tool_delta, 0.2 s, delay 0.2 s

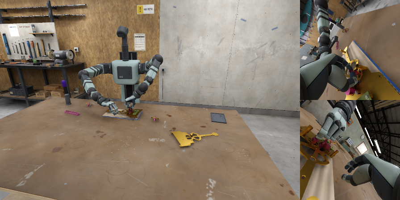R -250 483 1060, 46 83 -32, 65 -56 -51, 14, tips 13 26 104, 20 53 105, 5 53 105, -9 34 55. L -161 485 1147, -9 99 -12, 99 7 -14, 0, tips 15 -29 90, 16 -47 92, 6 -37 55, -9 -35 48. Base. Camera 526, 0 34 94, 100 0 0

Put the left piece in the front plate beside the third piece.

R500500500500500500499t500500500r500500500 L500500500500500500506t500503500i499494500m500500505r500501504 B500500500
